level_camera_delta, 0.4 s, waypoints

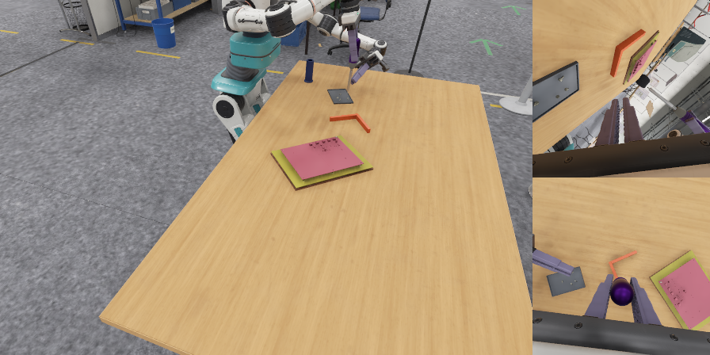R 345 492 1315, 25 97 -8, -34 1 -94, 32. L 401 665 1479, -59 29 -75, 44 -67 -60, 8. Base. Camera 783, 0 64 76, 100 0 0

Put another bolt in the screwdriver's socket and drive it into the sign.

R473507449500500500468 L494506510487520454501 B500500500
